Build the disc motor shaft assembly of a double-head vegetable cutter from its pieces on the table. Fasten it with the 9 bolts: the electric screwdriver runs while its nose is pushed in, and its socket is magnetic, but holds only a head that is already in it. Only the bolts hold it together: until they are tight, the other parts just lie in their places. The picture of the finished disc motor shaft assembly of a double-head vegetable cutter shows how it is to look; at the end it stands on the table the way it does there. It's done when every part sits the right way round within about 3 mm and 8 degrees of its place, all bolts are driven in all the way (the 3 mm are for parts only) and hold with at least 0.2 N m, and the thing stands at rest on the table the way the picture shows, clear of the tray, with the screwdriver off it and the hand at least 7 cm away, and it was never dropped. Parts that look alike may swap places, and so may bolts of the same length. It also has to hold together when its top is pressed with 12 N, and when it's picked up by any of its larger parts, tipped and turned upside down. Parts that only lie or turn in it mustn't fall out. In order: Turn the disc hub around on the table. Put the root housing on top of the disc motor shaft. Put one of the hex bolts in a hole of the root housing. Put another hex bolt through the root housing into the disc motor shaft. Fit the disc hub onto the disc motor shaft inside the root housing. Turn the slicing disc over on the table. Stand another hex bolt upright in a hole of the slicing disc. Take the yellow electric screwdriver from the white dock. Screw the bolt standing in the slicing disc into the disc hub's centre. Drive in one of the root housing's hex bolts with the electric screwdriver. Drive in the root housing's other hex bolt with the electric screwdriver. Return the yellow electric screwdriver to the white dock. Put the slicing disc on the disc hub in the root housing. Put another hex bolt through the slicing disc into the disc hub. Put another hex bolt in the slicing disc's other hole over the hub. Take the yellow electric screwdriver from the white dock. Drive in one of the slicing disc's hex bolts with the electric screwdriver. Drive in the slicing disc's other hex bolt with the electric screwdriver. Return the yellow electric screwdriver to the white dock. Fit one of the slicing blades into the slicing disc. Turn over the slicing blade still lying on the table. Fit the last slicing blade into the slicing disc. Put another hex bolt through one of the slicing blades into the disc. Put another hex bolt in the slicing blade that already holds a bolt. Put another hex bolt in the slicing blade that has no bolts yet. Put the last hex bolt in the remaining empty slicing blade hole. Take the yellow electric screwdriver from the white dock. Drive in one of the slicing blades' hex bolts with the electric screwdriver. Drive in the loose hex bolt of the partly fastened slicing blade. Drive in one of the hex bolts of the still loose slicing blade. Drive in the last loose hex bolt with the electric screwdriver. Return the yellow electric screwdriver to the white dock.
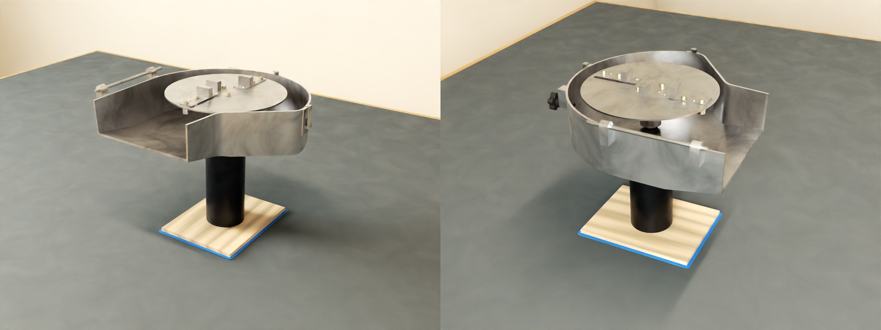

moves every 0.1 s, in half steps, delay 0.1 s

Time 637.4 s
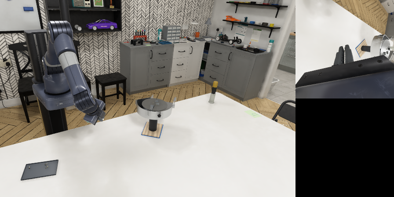C528 R447643463511578561529438573006e401542477

R580480554476440466500
R581482551478440468500
R583482549478442468500
R585482550480444468500
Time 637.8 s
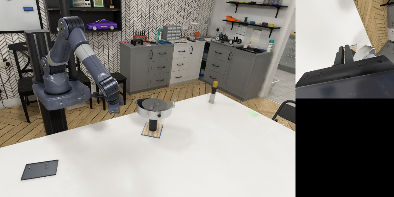C528 R466639475505586550477452585006e410538489

R585484550481446469500
R585486550481446471500
R586486552483450471500
R586488552484454473500
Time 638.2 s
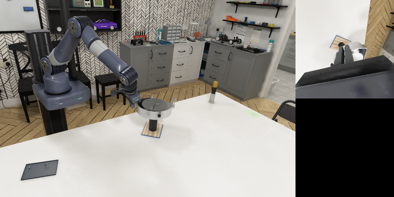C528 R485636486506592540435474572006e418538499

R585490550484458475500
R580498547487462478500
R568508540492470483500
R545516529495480489500
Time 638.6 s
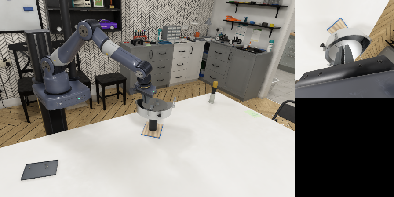C528 R504635497511594532413493549006e426542507

R524524517496488493500
R506530507499494496500
R498528502
R496516501
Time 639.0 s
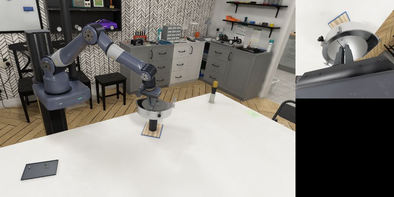C528 R509641500512594532409497542006e430547508

hold
R498498500
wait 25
R494500499
R492504500
